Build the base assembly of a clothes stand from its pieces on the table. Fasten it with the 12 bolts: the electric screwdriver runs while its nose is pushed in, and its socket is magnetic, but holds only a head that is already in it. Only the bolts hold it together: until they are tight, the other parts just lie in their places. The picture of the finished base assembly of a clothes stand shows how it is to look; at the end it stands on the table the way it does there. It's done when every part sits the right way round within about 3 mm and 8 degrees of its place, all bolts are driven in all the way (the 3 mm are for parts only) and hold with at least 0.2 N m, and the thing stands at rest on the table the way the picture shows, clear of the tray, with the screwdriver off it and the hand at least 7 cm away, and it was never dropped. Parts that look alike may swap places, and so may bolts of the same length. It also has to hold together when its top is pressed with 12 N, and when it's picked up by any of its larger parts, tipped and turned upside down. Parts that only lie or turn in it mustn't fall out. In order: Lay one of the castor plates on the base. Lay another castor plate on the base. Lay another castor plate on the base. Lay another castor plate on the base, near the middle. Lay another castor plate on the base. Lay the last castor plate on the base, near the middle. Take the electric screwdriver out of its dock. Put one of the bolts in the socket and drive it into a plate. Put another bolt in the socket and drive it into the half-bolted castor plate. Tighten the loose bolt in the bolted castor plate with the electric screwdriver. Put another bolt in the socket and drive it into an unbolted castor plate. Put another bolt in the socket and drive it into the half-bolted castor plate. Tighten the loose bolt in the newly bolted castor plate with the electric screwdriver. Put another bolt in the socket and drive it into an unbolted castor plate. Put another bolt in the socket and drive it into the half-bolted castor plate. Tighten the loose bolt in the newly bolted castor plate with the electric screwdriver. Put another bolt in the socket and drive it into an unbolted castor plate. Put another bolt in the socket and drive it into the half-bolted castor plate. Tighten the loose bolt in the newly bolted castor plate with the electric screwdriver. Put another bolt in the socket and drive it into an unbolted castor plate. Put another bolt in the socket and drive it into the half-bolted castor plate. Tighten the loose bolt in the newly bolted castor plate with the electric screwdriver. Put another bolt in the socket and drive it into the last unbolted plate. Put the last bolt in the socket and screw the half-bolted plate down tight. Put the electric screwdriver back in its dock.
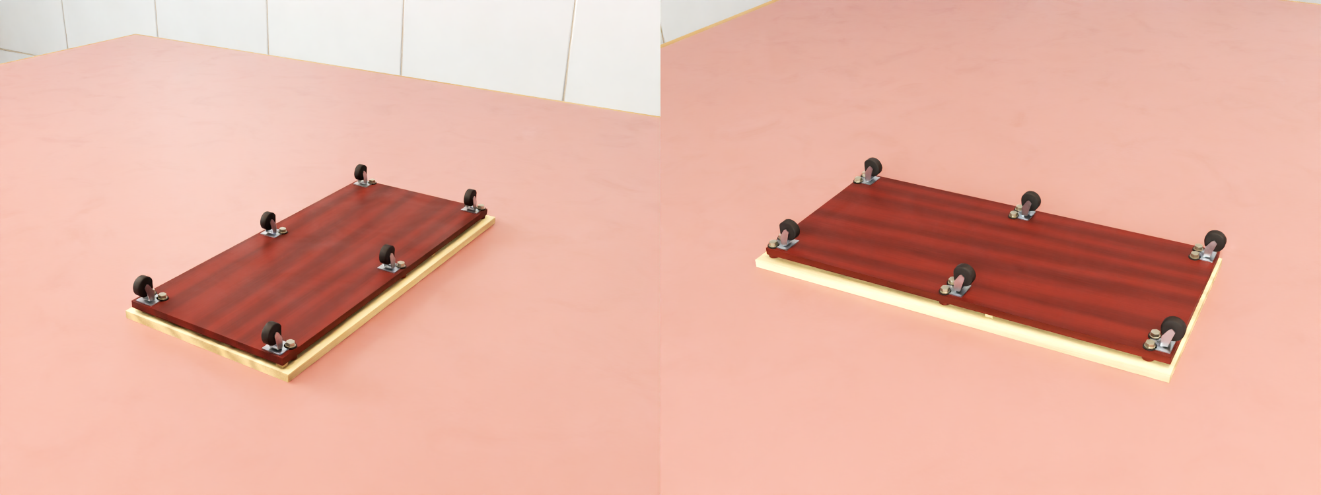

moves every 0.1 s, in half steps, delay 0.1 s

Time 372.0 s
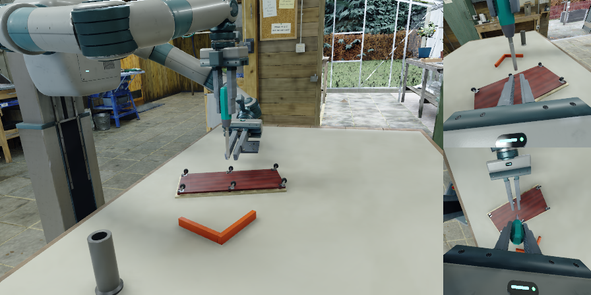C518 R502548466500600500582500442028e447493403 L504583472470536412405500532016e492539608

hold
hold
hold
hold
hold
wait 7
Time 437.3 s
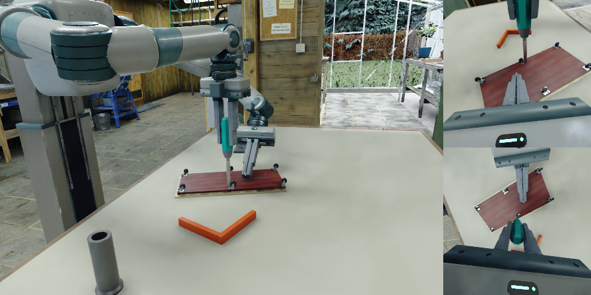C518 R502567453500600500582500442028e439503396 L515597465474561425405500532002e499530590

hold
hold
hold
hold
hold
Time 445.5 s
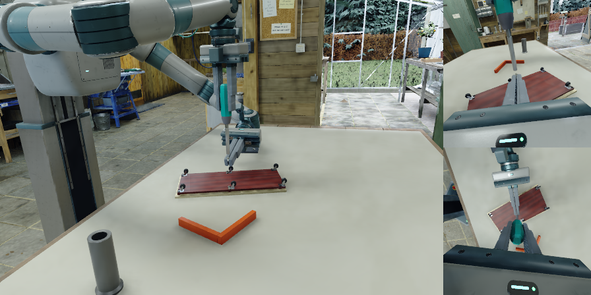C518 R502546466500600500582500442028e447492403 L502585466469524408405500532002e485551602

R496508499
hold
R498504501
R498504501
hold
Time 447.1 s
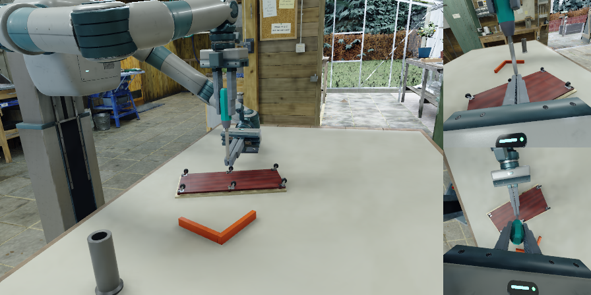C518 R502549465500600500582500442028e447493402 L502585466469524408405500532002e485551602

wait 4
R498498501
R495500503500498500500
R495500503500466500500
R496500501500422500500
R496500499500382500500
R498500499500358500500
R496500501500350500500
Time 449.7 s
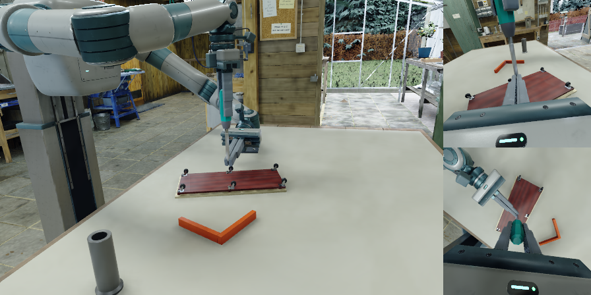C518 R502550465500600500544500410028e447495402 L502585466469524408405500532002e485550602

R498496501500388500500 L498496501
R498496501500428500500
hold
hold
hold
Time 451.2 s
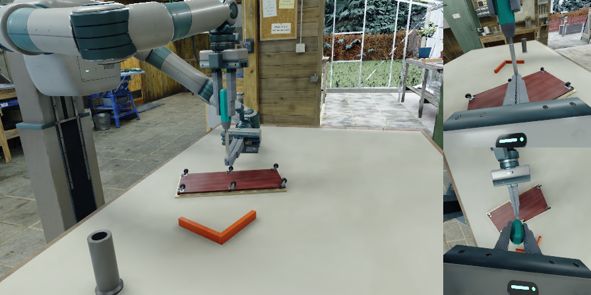C518 R502550465500600500581500442028e447494402 L502585466469524408405500532003e486550602

hold
L500496506
R498494499 L507494519
L512490531
R498492499 L514488537
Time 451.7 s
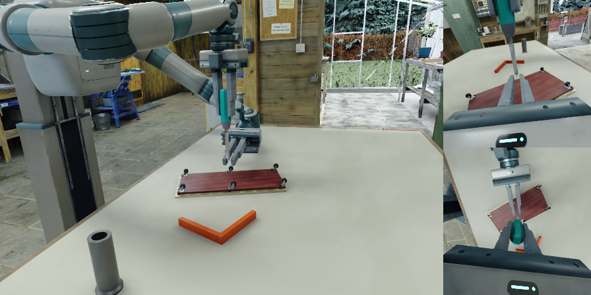C518 R502549465500600500581500442028e447494402 L503585467469524408405500532015e485550604

R498492499 L511490534
L506492523
hold
hold
hold
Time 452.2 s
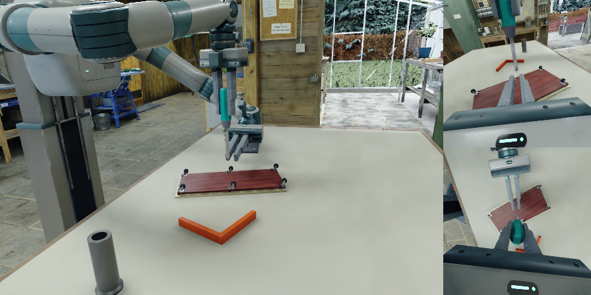C518 R502549465500600500581500442028e447494402 L505584472469524408405500532015e485549607

hold
hold
hold
hold
hold
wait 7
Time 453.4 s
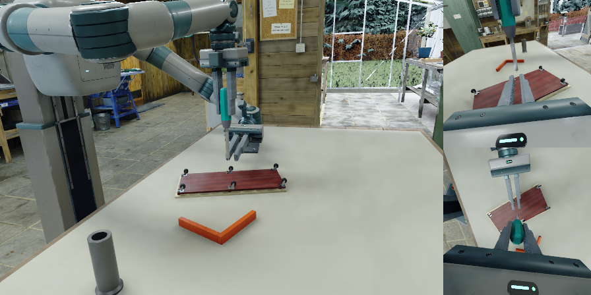C518 R502549465500600500581500442028e447494402 L505584472469524408405500532015e485549607

hold
hold
hold
hold
hold
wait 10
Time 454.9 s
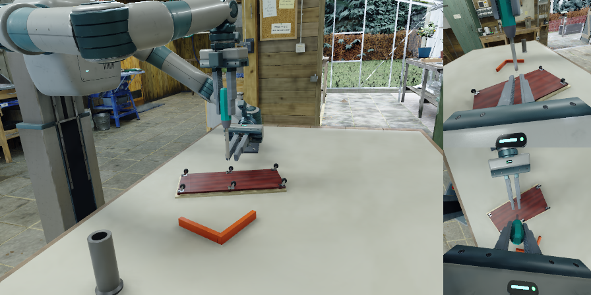C518 R502549465500600500581500442028e447494402 L505584472469524408405500532015e485549607

hold
L500498506502500501500
L504496522506500500500
L509498542521498498504
L511506564545496496500
R493496502 L510514580568492497503
R481498507 L512516593582486499500
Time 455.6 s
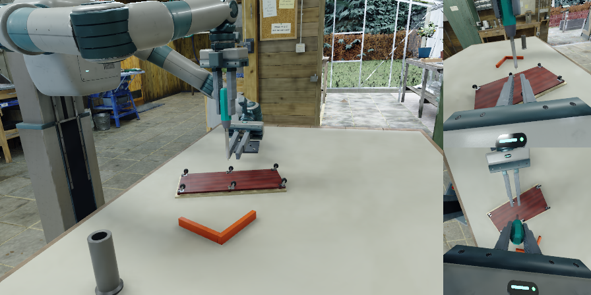C518 R502549465500600500581500442028e447494402 L506584479470537412405496531022e491536613

R468500511 L512516601587480501504
R451504519 L513514606588470505500
R431508528e491506489 L513510606586460511500e552328478
R417510534 L515506604583448514503
R403514540 L516502603576434518500
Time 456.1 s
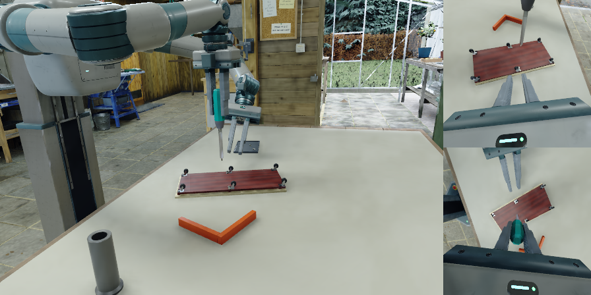C518 R494550469501600500581499442028e445495400 L508587498480578441402480507029e504502614

R392516541 L516500601571420521500
R381516544 L516500596564406523500
R379514544 L515502592556396523504
R395516540 L511500584548390520500e503454488
R418520532 L508498579540386520500
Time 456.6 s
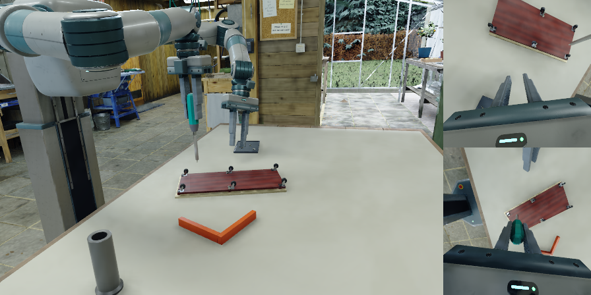C518 R473553477501600500581499442028e443498399 L511588516491596472421476444033e506486611

R450526521 L507498575532384518500e499470504
R472530511 L506500571527382514504
R488528505 L506500564523380513500
R494522500 L505498562519380512500e494490519
R496518501e500520500 L504498557518380511500
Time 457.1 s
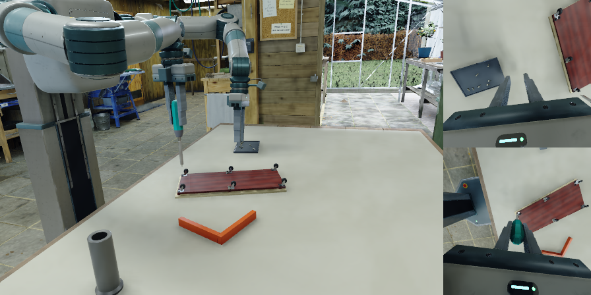C518 R465559480500600500581500442028e443502400 L513588531495599487488486402037e505482615

R496514499 L505498556516380509504e491492522
R496512499 L505498554512380508500
R498508499 L508498552510380507500
R498506499 L504498549510386507500e490498526
R498508501 L504504545509396505500
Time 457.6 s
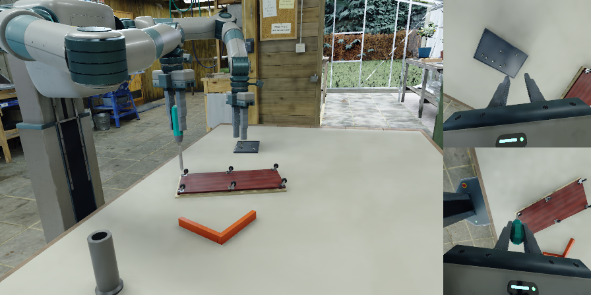C518 R465562480500600500581500442028e443505399 L515588540497600492558496419041e503481620

R498506499 L501520532507424504500
R498506499 L500534521504454501504
R499504498 L499538510502478501500
R499504498 L498534506502492501497
R498502499 L498526501
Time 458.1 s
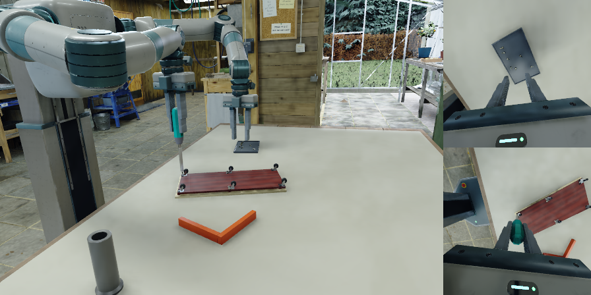C518 R465564480500600500581500442028e442506399 L515592547497600495590500456045e502483623

R498502499 L498522499
R498502499
R498502499
hold
R496500501
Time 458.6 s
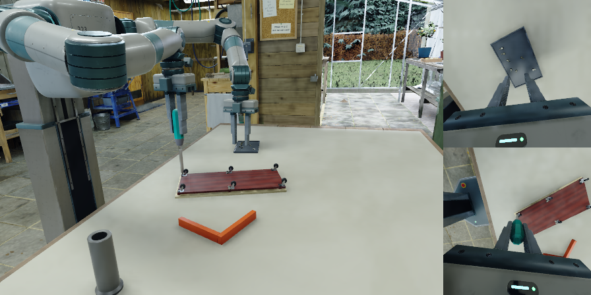C518 R465565480500600500581500442028e442507399 L515597547497600496590501457042e502486622

L496498499
hold
hold
L498498499
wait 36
L498498499500500500472
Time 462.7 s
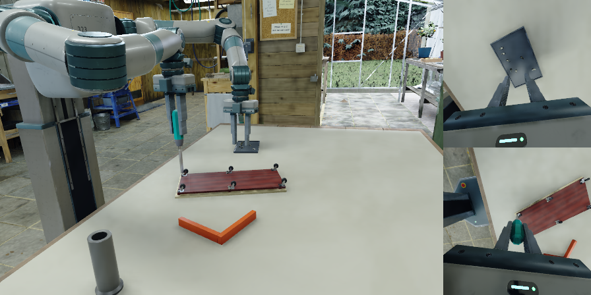C518 R465565480500600500581500442028e442507399 L515597547497600495590501457042e503486622

L498502501
L499508504500502500478
L501512504
R498498501 L501512504
L499512502
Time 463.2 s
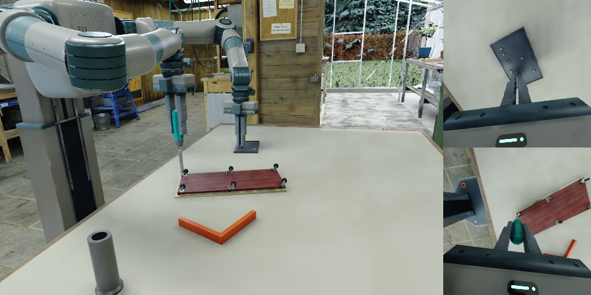C518 R465565480500600500581500442028e442507399 L516598547497600495590501456006e502487622

R498500501 L498510499
R498502499 L496510499
R499502498 L496510499
L498510499
R499500502
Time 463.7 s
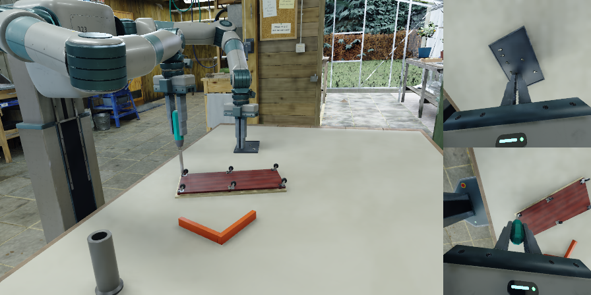C518 R465566480500600500581500442028e442507399 L516601547497600496590501456006e503489621

R499500504 L498504499
R496500505 L498502499499500498503
R495500503 L498502499499500498503
R494500498
R495500496 L498500499500500500500
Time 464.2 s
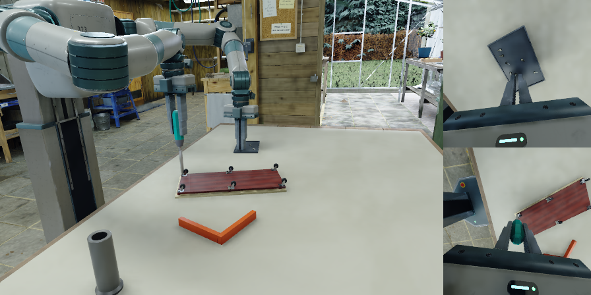C518 R465566481501600499581499442028e443507400 L516602547498600495590500456008e503489621

R498500493
R502500494
R502500499 L498500501500500500492
hold
R499500504
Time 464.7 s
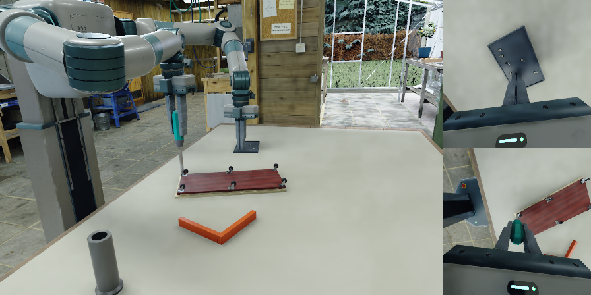C518 R465566480500600501581500442028e442508399 L516602547497600495590500456002e503490621

hold
R498500499 L498500499
hold
hold
hold
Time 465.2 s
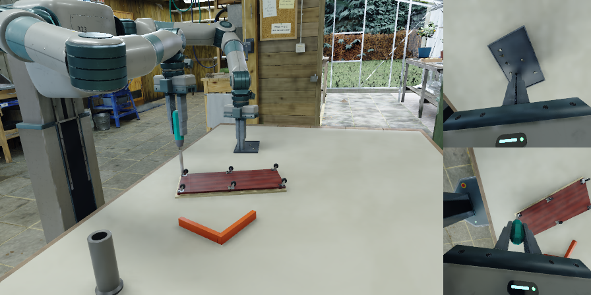C518 R465566480500600500581500442028e442508400 L516602547497600495590500456002e503490621

hold
hold
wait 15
L498492499
L496474499
L495454496498504499500
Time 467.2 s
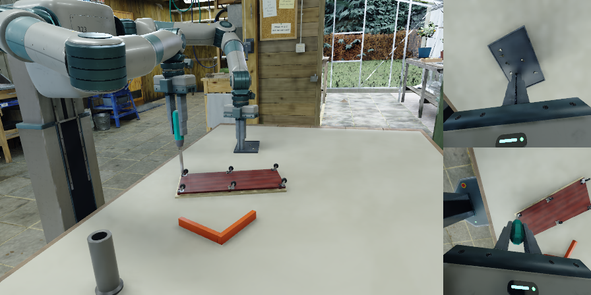C518 R465566480500600500581500442028e442507400 L516601547497600495590500456002e502489622

L493436488496514501500
L488436471491534502500e499468504
L478452446481564501500
L470468425472590496500
L462484410467606492500e506514485
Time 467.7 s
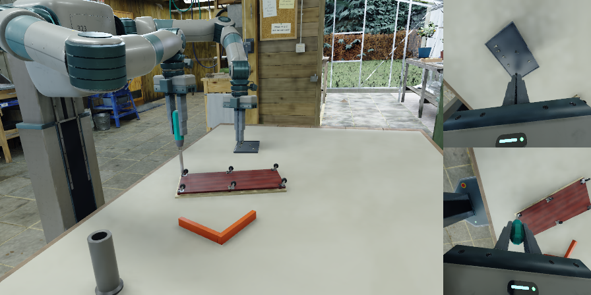C518 R465566480500600500581500442028e442507400 L513591541495599488574496433002e502485623

L461490405462612489500
L460490403459614484500
L462488401456614479500e504530485
L463488399453614474500
L463488399451612469500
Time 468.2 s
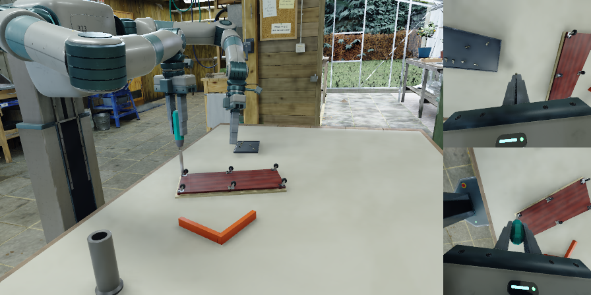C518 R465566480500600500581500442028e442507400 L507589524489595470513472405002e503488621

L461490399449610462500
L463488399448606458500e504546478
L464488402447604453500
L465486404446600449500
R498498499 L465484404445598444500
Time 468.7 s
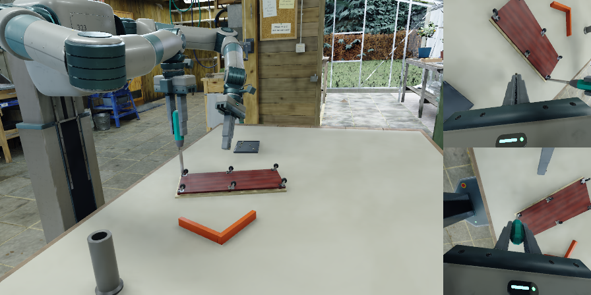C518 R465566480500600500581500442028e442507400 L499587502482584448434450443002e504498616

L464482404442594441500
R496500499 L464484404441592437500
R496502499 L465488406442586435500
R496506499 L469490412444578434500e492574471
L471498421450564442500
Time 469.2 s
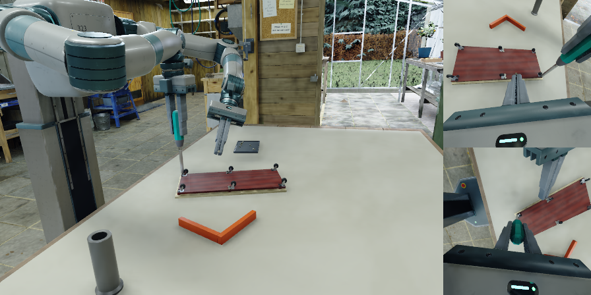C518 R465566480500600500581500442028e442507400 L493585486477570433404473505002e503508612

R498506499 L474514432464544458500
R498504499 L477530443476526474500
L478542454
L484546468
L487538480
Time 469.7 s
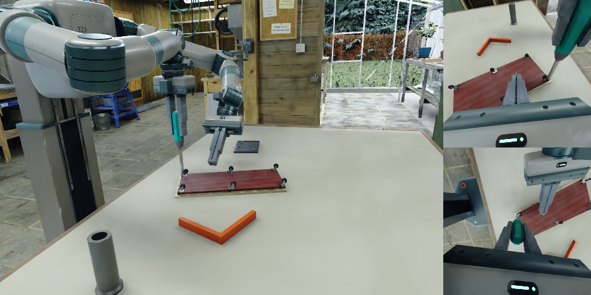C518 R465566480500600500581500442028e442508400 L489590473474561425405499532002e501522604

L494530492
L497522497
L498518499
L500514500
L500510500
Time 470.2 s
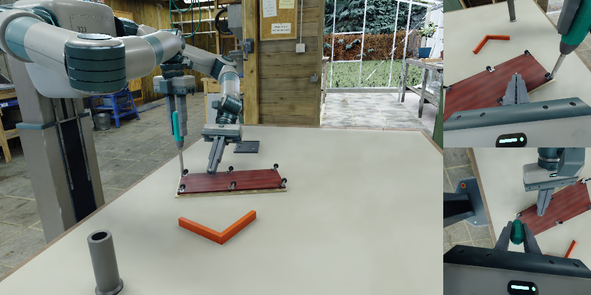C518 R465566480500600500581500442028e442508400 L488596472474561425405500532002e500526602

L499508502
L499508502501500498500
L499508502
L499510502
hold
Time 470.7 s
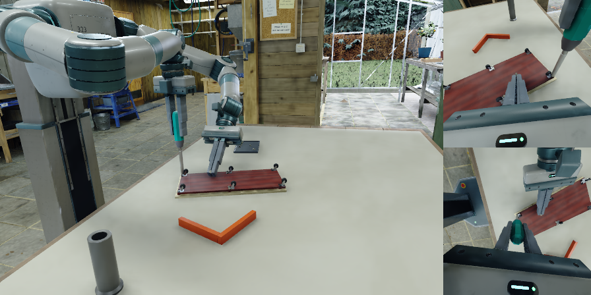C518 R465566480500600500581500442028e442508400 L488597472475561425405500532002e500527602

hold
hold
hold
hold
hold
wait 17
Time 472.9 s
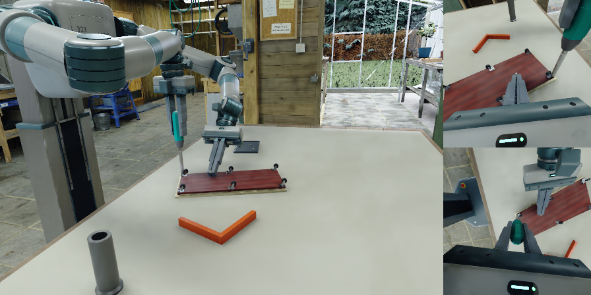C518 R465566480501600500581500442028e442508399 L488597472474561425405500532002e500527602

hold
hold
hold
hold
hold
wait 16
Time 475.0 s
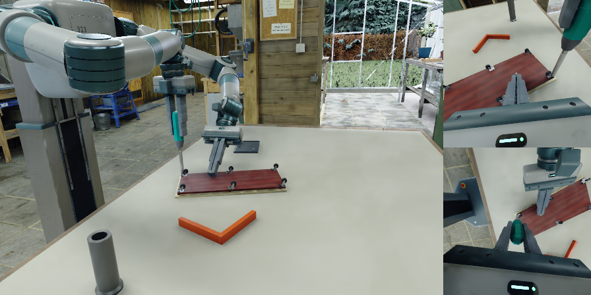C518 R465566480501600500581500442028e442508399 L488597472474561425405500532002e500527602

hold
hold
hold
hold
hold
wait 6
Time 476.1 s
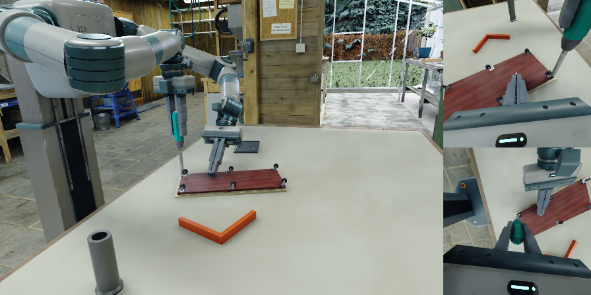C518 R465566480501600500581500442028e442508399 L488597472474561425405500532002e500527602

hold
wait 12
R498500499
R498496501
R498492501
R498490501
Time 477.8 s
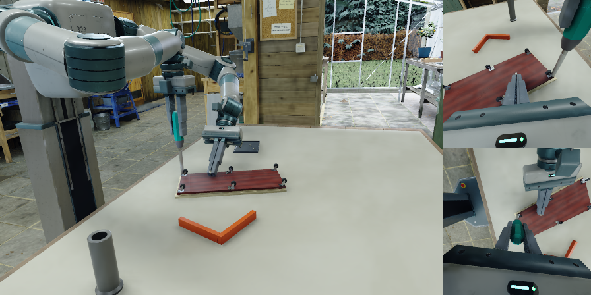C518 R465566480501600500581500442028e442508400 L489597472474561425405500532002e500527602

R498488501
R498482501
R497478503
R497476503
R495470503
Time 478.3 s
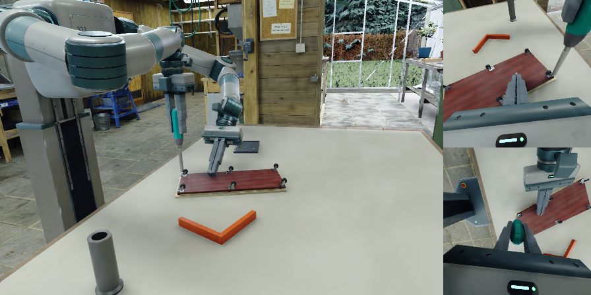C518 R465564481500600500581500442028e443506400 L489597472474561425405500532002e500527602

R498460499 L499504502
R509446496 L499490502502500501500
R531440488 L507474504495500503500
R561444476 L527458506481500507500
R589450466e502438492 L550448508466500511500
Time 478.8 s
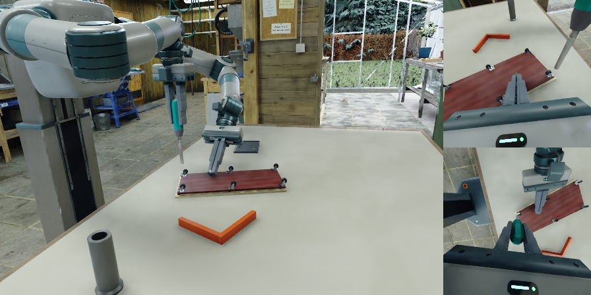C518 R467555480500600500581500442028e444500400 L489595472474560424405500532002e499528604

R604456459e504432495 L572450511451500517500
R610458457 L584452512442498521500e416634523
R612456453 L568462501447498518500
R612454453 L542470485459498513500
R601462454 L514486473476498505500
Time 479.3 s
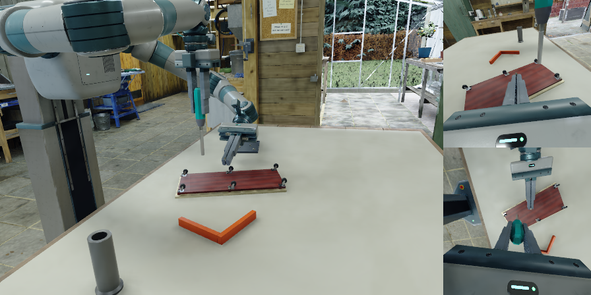C518 R486548473499600500581501442028e445490400 L501587473469535412406499533002e489545609

R587470461 L497494466
R558488471 L492496471
R534504485 L493496475
R512514493 L491496481
R505516497 L492498485
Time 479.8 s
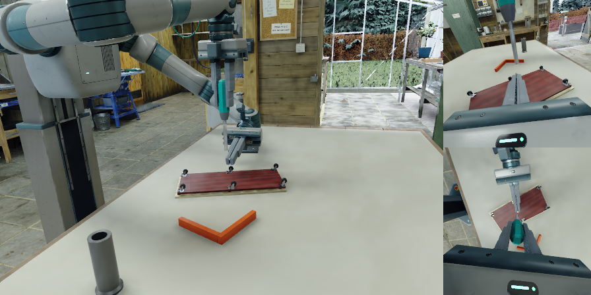C518 R502544466500600500581500442028e447487402 L503585468469525408405500532002e485551603

R500510500
hold
hold
hold
hold
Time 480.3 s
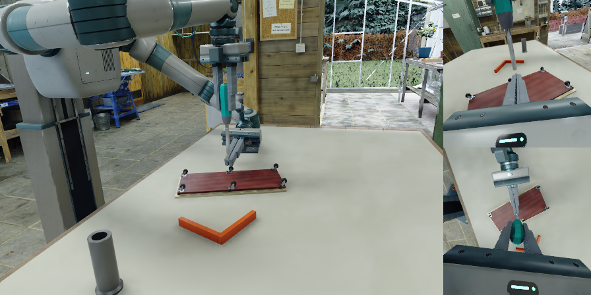C518 R502546466500600500581500442028e447488402 L502585466469525408405500532002e486551602

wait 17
R496502499
R496506499
R496508499
R498508499 L498496499
R498506501
R498504501
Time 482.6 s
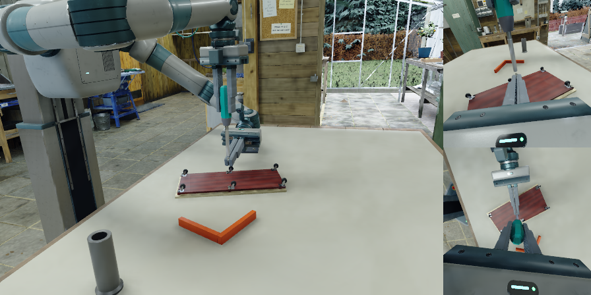C518 R502548465500600500581500442028e447489402 L502585466469525408405500532002e486551602

R498504501
R498502501
hold
hold
R498498501
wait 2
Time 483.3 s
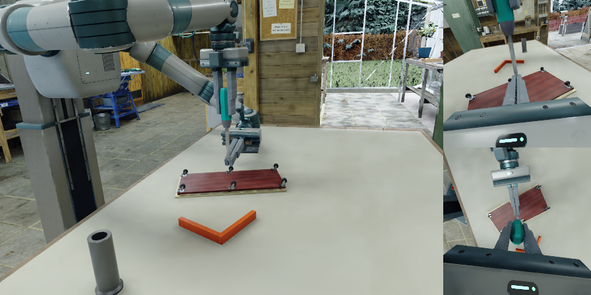C518 R502549466500600500581500442028e447490402 L502585466469525408405500532002e486551602

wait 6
R496500501
R496502501
hold
R496502501
L498496501498500501500
R498496501 L498496501500500500500
hold
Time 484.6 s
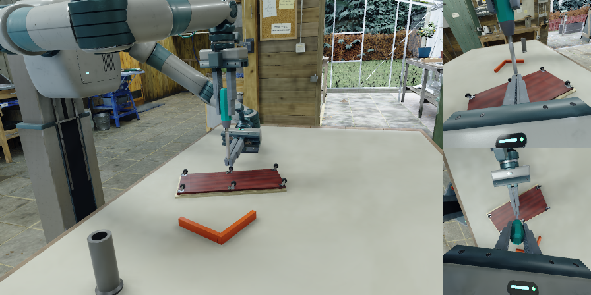C518 R502549466501600500581499442028e447490402 L502586466469525408405500532002e486552602

R498496499
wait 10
L498498499
hold
hold
hold
hold
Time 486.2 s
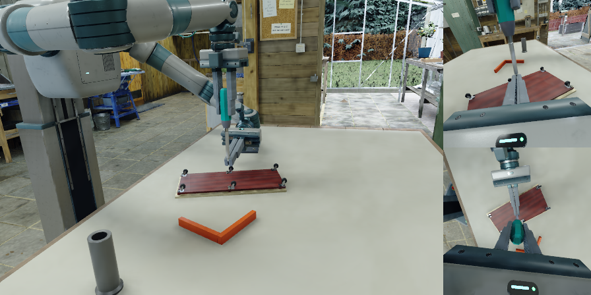C518 R502549466500600500581500442028e447490402 L502585466469525408405500532002e486551602

hold
hold
hold
hold
R498494499
hold
hold
R498494501
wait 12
R498498501
R496502501500496500500
R496502501500462500500
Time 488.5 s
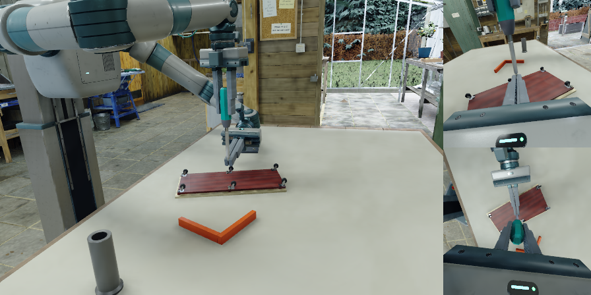C518 R502549466500600500581500442028e447490402 L502585466469525408405500532002e486551602

R496502499500416500500
R498498499500378500500
R498498499500358500500
R499498502498350499500
R497498503498352499500
